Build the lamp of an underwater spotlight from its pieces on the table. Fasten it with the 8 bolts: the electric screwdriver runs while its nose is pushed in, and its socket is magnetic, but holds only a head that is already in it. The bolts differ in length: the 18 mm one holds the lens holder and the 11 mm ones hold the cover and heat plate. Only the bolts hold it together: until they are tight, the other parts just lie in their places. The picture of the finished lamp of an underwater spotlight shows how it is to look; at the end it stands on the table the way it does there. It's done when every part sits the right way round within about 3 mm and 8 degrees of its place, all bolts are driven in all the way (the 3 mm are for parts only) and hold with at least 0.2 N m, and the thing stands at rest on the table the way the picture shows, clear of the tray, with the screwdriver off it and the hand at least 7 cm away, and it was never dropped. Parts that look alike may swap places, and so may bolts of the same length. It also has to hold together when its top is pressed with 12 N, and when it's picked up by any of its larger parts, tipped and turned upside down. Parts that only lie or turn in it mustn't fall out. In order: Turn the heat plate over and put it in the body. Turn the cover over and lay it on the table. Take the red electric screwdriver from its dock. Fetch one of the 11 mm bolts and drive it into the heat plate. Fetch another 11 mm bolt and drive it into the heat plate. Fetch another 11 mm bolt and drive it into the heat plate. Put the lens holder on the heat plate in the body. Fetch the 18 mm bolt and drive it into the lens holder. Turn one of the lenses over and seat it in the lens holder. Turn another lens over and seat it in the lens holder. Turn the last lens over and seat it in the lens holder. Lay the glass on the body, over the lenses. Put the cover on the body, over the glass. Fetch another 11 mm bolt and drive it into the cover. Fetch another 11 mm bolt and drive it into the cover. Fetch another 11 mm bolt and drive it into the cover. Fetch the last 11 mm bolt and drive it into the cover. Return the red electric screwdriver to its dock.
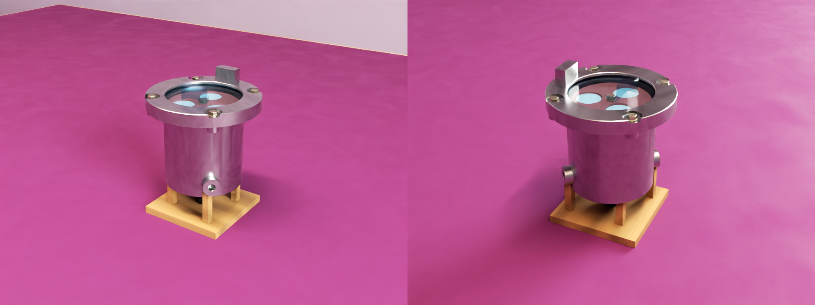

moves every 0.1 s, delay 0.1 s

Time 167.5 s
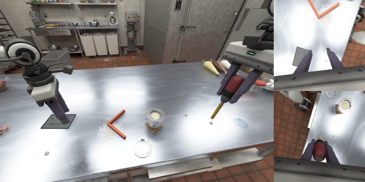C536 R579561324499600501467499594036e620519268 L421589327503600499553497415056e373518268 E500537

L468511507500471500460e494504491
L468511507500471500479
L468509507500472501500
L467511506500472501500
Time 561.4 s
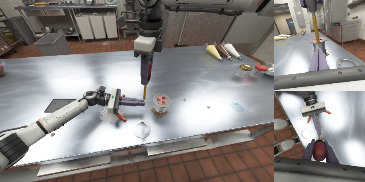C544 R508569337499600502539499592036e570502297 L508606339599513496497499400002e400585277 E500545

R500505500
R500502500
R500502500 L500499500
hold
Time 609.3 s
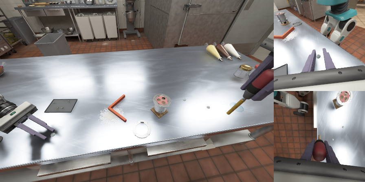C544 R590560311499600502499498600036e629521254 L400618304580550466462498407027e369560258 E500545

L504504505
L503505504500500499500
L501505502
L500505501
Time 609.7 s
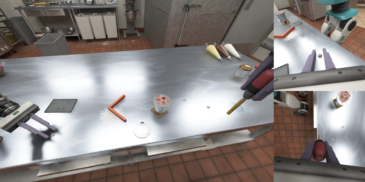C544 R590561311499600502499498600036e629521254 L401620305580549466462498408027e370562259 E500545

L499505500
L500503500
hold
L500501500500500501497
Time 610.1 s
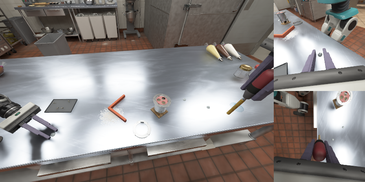C544 R590561311499600502499498600036e629521254 L401621306580549466462499408027e371563260 E500545

L500501500500500500508
L500501500500500500500
hold
hold
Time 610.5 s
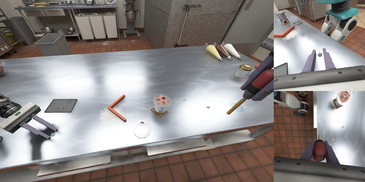C544 R590561311499600502499498600036e629521254 L401621306580549466462498408027e371563261 E500545

L500501500500500500508
hold
hold
hold
L500501500500500500508
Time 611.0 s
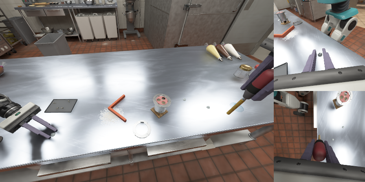C544 R590561311499600502499498600036e629521254 L401621306580549466462498408023e371563261 E500545

hold
L500501500500500500497
hold
L500501500500500501497
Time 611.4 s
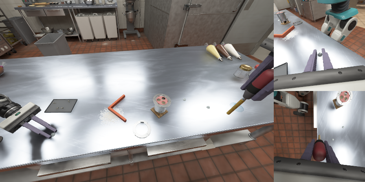C544 R590561311499600502499498600036e629521254 L401621306580549466462498408019e371563261 E500545

hold
L500501500500500500497
hold
hold
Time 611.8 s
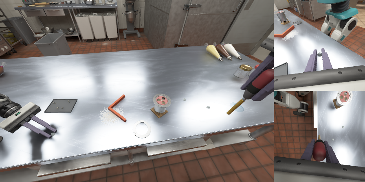C544 R590561311499600502499498600036e629521254 L401621306580549466462498408017e371563261 E500545

L500501500500500500496
L500501500500500500508
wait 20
L500495500
L500488501501500501500
L501481503506501506500
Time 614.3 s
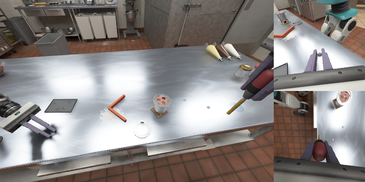C544 R590560311499600502499498600036e629521254 L401620306580549466462498408017e371562260 E500545

R500499500 L503478504511502512500
L505479506516503516500
L505482509518504519500
L505484510518505520500
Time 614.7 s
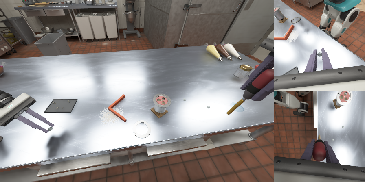C544 R590561311499600502499498600036e629521254 L402611308566570474457507410017e364552251 E500545

L505483510517506521500
L504482510517506521500
L504482511516507521500
L504482511515507522500
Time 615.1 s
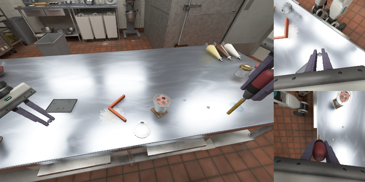C544 R590561311499600502499498600036e629521254 L404604313537592492446515417017e361543243 E500545

L504480511515508523500
L504479511514508523500
L505478511513507523500
L505477511511507522500e507505527
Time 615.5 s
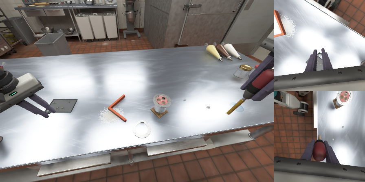C544 R590561311499600502499498600036e629521254 L406594318503599512432511428017e361542246 E500545

Re500499500 L504477510509507521500
L503481508507505516500e509504526
Re500498499 L503488505505503511500
L502494503e505503511
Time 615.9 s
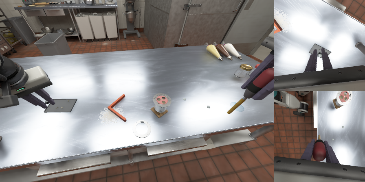C544 R590559311499600502499498600036e629520254 L408584322478594526424500435017e365542257 E500545

hold
L499502500500500500500
hold
L500500499
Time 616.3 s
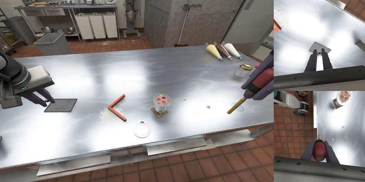C544 R590560311499600502499498600036e629520254 L408584322475593527424499435017e366544260 E500545

hold
hold
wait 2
B500500498
R502499498500501500500 L502500502500501501500 B500500493
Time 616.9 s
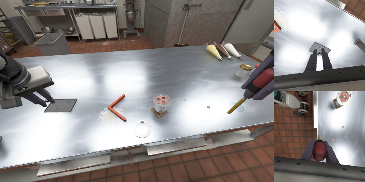C544 R590560311499600502499498600036e629520254 L408584322475593527424499435017e366544260 E500545

R505499495500502500500 L506500505 B500500485
R509499492500502500500 L510500508500502500500 B500500478
R510499490500503500500 L511500509500503500500 B500500471
R510499489500503500500 L511500509500503500500 B500500464
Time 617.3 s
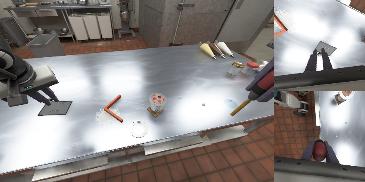C544 R593560308499600502502498600036e630521253 L411584325475593528422498437017e367545261 E500545

R510499489500503500500 L512500509500503500500 B500500457
R510499490500503500500 L512500508501503500500 B500500451
R509499490499503500500 L511500508501503500500 B500500446
R508499490499503500500 L510499508500503500500 B500500441
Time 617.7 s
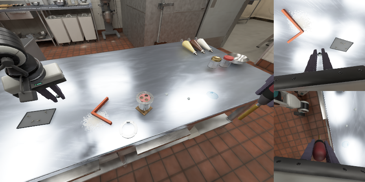C544 R597560304499600502507498600036e631524250 L417584328476593529420498440017e369546266 E500545

R507499492500502500500 L510499507500503500500 B500500436
R507499492500502500500 L509500506501503500500 B500500431
R506499492500502500500e502501491 L509500505 B500500427
R505499493500502500500 L508500505500502500500 B500500424
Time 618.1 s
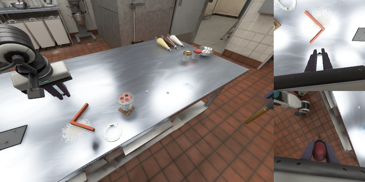C544 R600560300499600502510499599036e632526247 L421584332478593530417498444017e372547269 E500545

R504499494e501499492 L506500504 B500500422
R504499495500501499500 L504500503500501500500 B500500420
R503498496500501499500 L504500502 B500500419
R502499497499501500500 L503500502501501500500 B500500419
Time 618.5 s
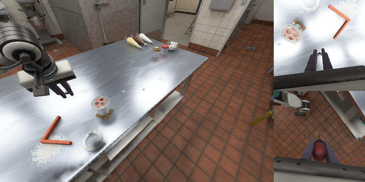C544 R602559297499600502512498599036e633526244 L423584333478593530416498446017e373547271 E500545

Re500497497 L502500501 B500500419
B500500419
B500500420
R499499501 L498499499 B500500423
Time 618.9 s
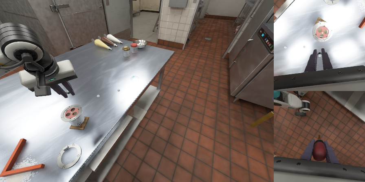C544 R603559297499600502513499599036e633525243 L424583334478593531416498446017e374547272 E500545

R498499502 L496499498 B500500426
R496499503500499500500e500501505 L495500497500499500500 B500500429
R496499504 L495501496 B500500432
R496500505500498500500 L494500496500498500500 B500500437
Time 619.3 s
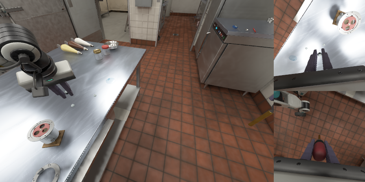C544 R602560298499600501512499599036e633526243 L423584333478593530416498445017e373547272 E500545

R494498507 L492500495 B500500442
R493498508500498499500e498498510 L491500494500498499500 B500500448
R493499508500497500500 L491500493500497499500 B500500454
R492500509500497500500 L490500493500497500500 B500500460
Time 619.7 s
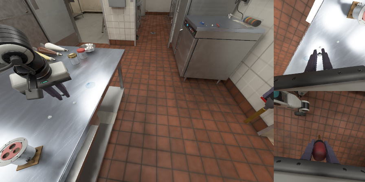C544 R599560301499600502509499600036e632525246 L419584330478593530418499443017e372546270 E500545

R491498510500498500500 L490500493500498500500 B500500466
R491498509500498500500 L489500492500497500500 B500500473
R491499510500497500500 L488500491500497500500 B500500481
R490499510501497500500 L487500490499497500500 B500500488
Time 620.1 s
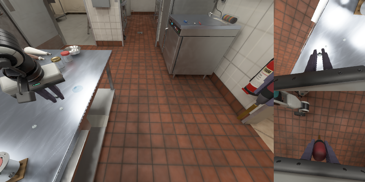C544 R596560305499600501505499600036e631523248 L415584327476593529421499439017e370546266 E500545

R489499510501497500500 L488500490499497500500
R490499510500497500500 L489500491500497500500
R492499508500497500500 L491500493500497500500
R495499504 L495500496
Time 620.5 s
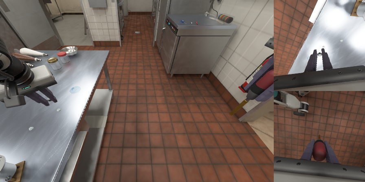C544 R591560310499600501500499600036e630520252 L409584323475593527423498436017e367544262 E500545

R498499501 L498500498
hold
R500499500
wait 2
R500499500
hold
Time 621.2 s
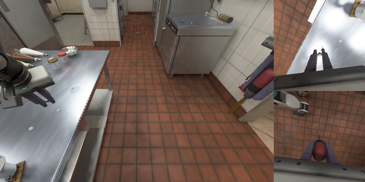C544 R590560311499600502500498600036e629520253 L409584322475593527424498435017e366544260 E500545

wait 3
B502500500
B508500500
B518500500
B528500500
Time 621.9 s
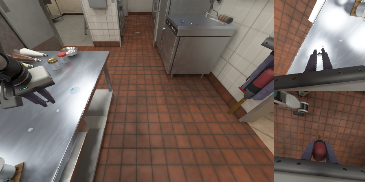C544 R590560311499600502499498600036e629520253 L409584323475593527424498435017e366544260 E500545

B537500499
B545500499
B552500500
B557500500
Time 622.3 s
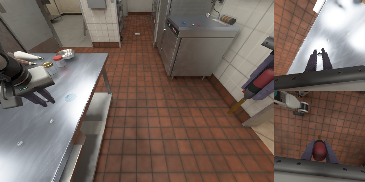C544 R590560311499600502500498600036e629520251 L409584322475593527424498435017e366544257 E500545

B561500499
B564500499
B566500499
R500499500 B567500499
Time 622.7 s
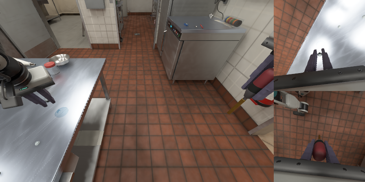C544 R590560311499600502500498600036e629520250 L409584322475593527424498435017e366544256 E500545

B565500500
B562500500
B557500499
R500499499 B552500499
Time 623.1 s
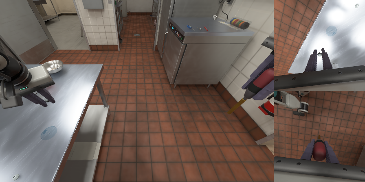C544 R590560311499600502500498600036e629520250 L409584322475593527424498435017e366544257 E500545

B545500500
B537500500
B529500500
B519500500
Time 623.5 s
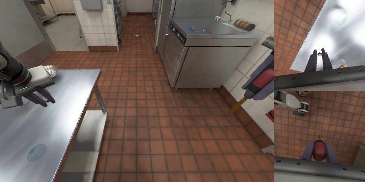C544 R591560311499600502500498600036e629520251 L409584322475593527424498435017e366544258 E500545

B509500500
B502500502
R498498501 L498499497 B500500508
R494499506500498500500 L494500494500498500500 B500500516
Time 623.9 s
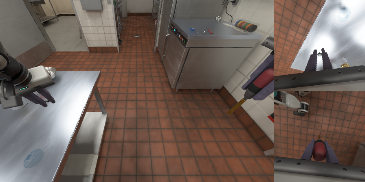C544 R590560311499600502500498600036e629520253 L408584322475593527424498435017e366544261 E500545

R490499509500497500500 L489501491500497500500 B500500525
R487499510500497500500 L487500489500497500500 B500500533
R487498511501496500500 L487500488500496500500 B501500540
R488499511501496500500 L488500489500496500500 B501500547
